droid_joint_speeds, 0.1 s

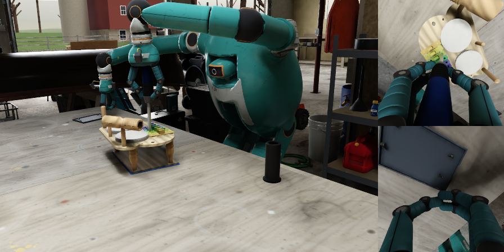R joints 35 88 -21 99 -95 81 -18, 434 -482 37, 0 0 -100, -79 -61 0, 0, tips 0 -5 128, 12 3 129, -12 4 130. L joints 111 49 -68 73 -84 100 4, 583 138 209, -5 0 -100, 70 -72 -3, 17, tips 0 18 145, 12 -18 146, -12 -15 147. Torso joints 415. Base. Camera 1105 1008 383, -59 -76 -26, -79 62 -3

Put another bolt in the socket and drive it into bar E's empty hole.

[0.01, -0.01, -0.01, -0.01, 0.00, 0.01, 0.00, 1.00, 0.000, 0.000, 0.000, 0.000, 0.000, 0.000, 0.000, 0.000, 0.000, -0.01, -0.01, -0.01, -0.03, -0.01, -0.01, -0.02, 0.98, 0.000, 0.000, 0.000, 0.000, 0.000, 0.000, 0.000, 0.000, 0.000, 0.000, 0.000, 0.000, 0.00]
